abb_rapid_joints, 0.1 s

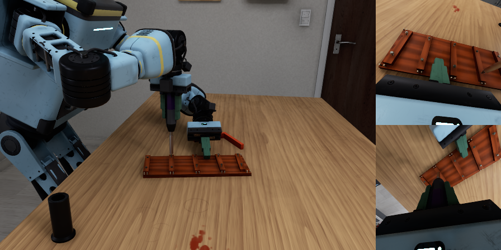R joints 94 45 -70 120 79 -101 -7, 424 -190 156, 1 1 -100, 98 -20 0, 30. L joints 73 5 -71 67 -96 32 -45, 532 -165 23, 17 -85 -50, -98 -19 -1, 0. Torso joints 420. Base. Camera 581 -1079 431, -11 94 -32, 99 12 1
T_ROB_R: MoveAbsJ [93.8,45.4,-69.9,120.4,79.3,-100.8,-7.1], vmax, fine, tool0;
T_ROB_R: g_MoveTo 29.5;
T_ROB_L: MoveAbsJ [72.7,5.1,-70.8,67.0,-96.3,32.4,-45.0], vmax, fine, tool0;
T_ROB_L: g_MoveTo 0.0;
Set_torso [419.9];
Set_base [0.0,0.0,0.0];

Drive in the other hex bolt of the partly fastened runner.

T_ROB_R: MoveAbsJ [93.3,45.3,-70.2,120.0,78.7,-100.4,-7.4], vmax, fine, tool0;
T_ROB_R: g_MoveTo 0.0;
T_ROB_L: MoveAbsJ [72.7,4.6,-71.6,65.3,-96.7,33.1,-45.0], vmax, fine, tool0;
T_ROB_L: g_MoveTo 0.1;
